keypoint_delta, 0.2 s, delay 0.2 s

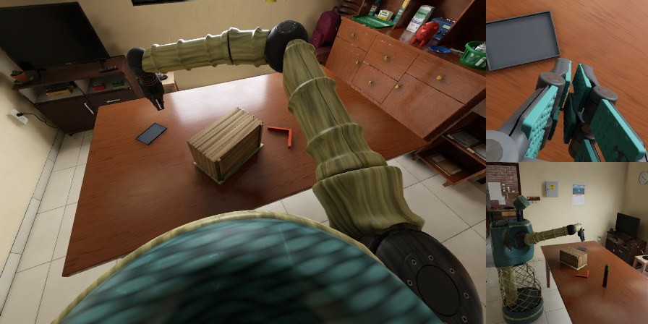R -398 480 687, -22 92 32, 83 1 55, 6. Base. Head -17 54. Camera 678, 0 81 59, 100 0 0

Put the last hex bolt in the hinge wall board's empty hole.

R558447512537515476535514462 B500500500
